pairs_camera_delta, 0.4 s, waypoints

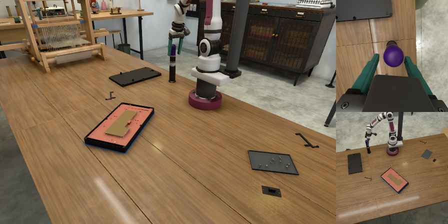R 36 -346 1258, -11 75 65, 86 -25 44, 56. Camera 538, 1 -86 -52

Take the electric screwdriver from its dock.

position x=-11 y=+23 z=+36 rotation rx=+0.2 ry=-0.1 rz=+0.1
